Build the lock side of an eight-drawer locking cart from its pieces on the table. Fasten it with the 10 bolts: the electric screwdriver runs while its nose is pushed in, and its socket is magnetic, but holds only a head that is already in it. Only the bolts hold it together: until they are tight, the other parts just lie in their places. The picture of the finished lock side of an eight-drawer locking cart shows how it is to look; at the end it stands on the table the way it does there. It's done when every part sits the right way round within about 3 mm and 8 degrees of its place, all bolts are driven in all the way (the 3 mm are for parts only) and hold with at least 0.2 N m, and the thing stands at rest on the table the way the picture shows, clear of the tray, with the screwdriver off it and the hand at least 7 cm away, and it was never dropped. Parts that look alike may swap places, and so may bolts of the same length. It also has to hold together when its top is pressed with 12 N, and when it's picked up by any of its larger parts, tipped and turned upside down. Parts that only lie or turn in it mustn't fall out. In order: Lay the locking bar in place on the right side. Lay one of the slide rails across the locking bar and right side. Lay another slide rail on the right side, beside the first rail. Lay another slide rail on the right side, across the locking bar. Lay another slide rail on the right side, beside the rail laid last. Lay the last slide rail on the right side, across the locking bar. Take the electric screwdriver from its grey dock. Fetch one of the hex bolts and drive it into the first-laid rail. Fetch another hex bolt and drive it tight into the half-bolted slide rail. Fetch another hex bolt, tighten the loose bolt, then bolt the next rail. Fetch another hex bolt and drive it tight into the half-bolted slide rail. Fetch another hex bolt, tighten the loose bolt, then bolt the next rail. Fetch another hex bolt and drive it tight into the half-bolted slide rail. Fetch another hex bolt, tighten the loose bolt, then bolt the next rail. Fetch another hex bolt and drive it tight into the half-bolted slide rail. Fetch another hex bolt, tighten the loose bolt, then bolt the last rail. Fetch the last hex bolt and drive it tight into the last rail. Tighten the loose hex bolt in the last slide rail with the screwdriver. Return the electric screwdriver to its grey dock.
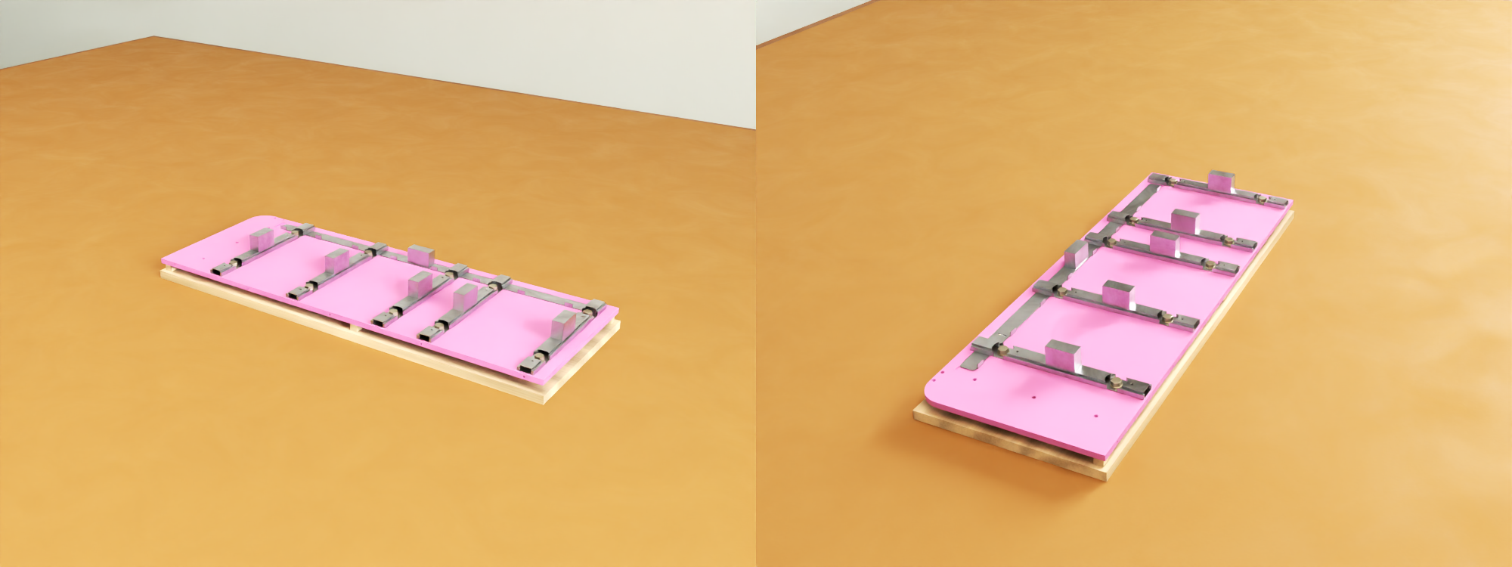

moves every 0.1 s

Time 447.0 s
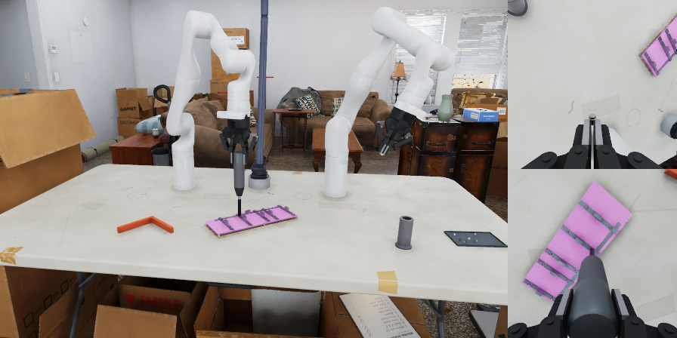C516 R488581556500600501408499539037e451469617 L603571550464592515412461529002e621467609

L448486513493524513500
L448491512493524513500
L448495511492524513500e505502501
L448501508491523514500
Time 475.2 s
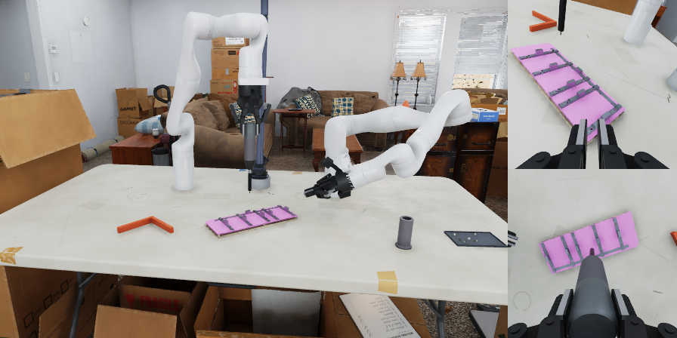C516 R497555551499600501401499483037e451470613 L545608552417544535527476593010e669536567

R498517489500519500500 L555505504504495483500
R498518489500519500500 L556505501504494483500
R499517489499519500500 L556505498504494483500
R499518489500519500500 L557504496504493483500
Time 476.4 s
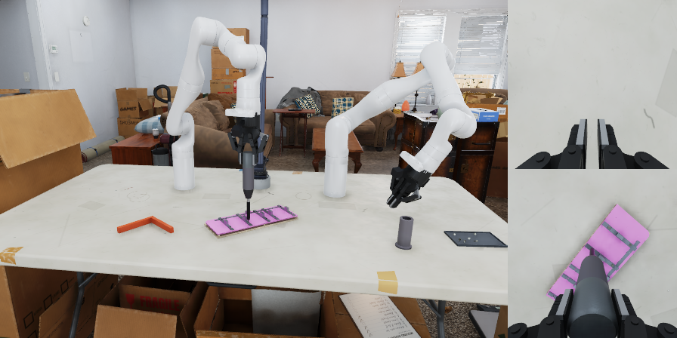C516 R495577540500600500408500539037e458475606 L617615541456588519468466588010e659498590

R500501500 L552505478499490485500
L551504477499490485500
L552504477498489485500
L551504478497489486500e495498494
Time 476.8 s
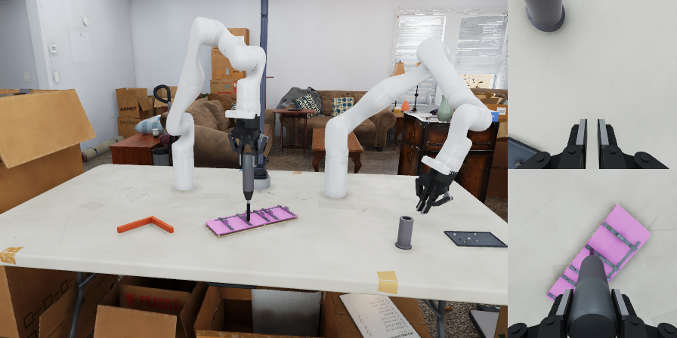C516 R495578540500600500408500539037e458475606 L636617533471595513451474583010e656495588

L551505479497489486500
L548506479497489487500
R500498500501500500500 L543507480496490488500
L539509483496491489500
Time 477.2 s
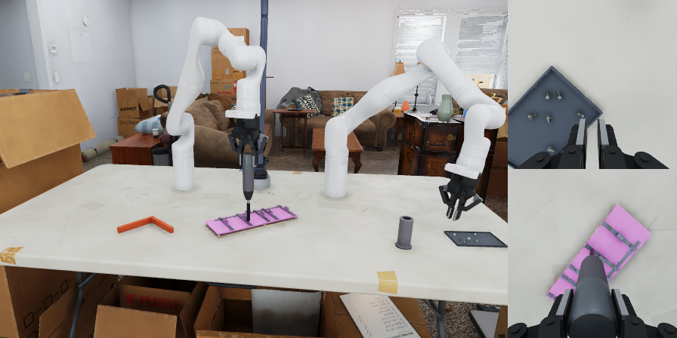C516 R495578541500600500408500539037e458476606 L657619524488599505434488574010e654496584

L532511485497493491500
L524513488497495493500
L514514494498497496500
L505512498
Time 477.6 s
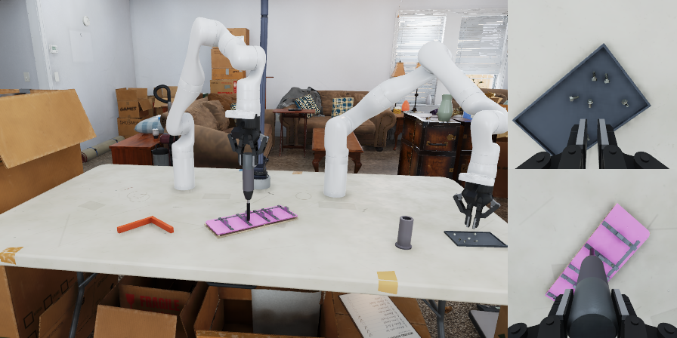C516 R495578541500600501408499539037e458476606 L670624519499600500426499568010e655498581

L499507499
hold
R500499500
hold
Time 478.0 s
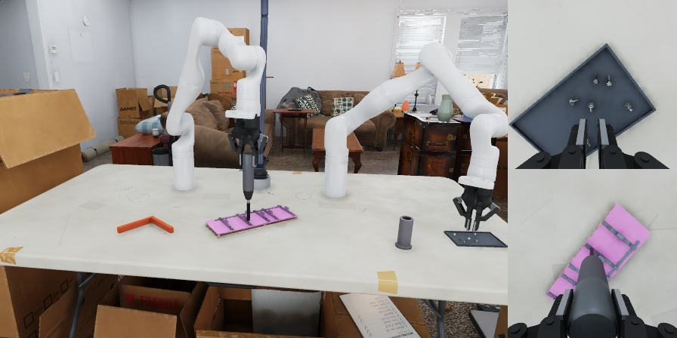C516 R495578540500600501408499539037e458476606 L670626518499600500426499568010e655499580

hold
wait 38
L500501500
R500500500 L500505500
R501501500 L500509500
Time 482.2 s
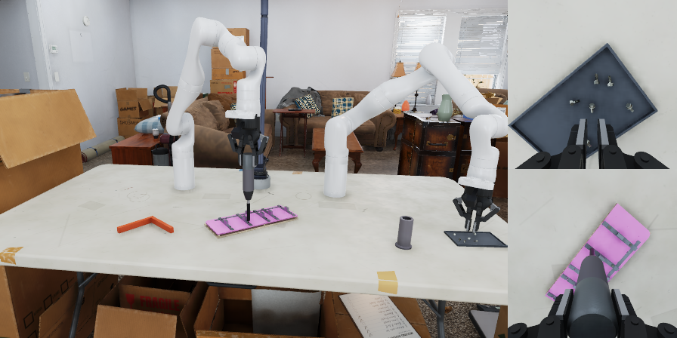C516 R495578540500600501408499539037e458476606 L670627518499600500426499568010e655499580

R501502500 L500513500
R501502500 L500513500
R501501500 L499512500
R500500500 L499508499500499499500
